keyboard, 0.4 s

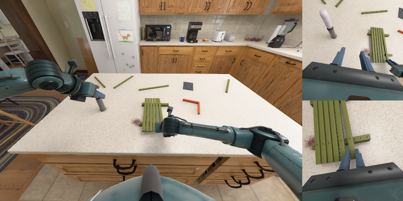R 71 491 355, -2 83 56, 100 0 4, 17. L -248 273 375, 11 77 63, 98 0 -17, 45. Base. Head 0 39. Camera 534, 0 63 78, 100 0 0

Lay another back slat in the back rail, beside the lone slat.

R> d1 f1 x8
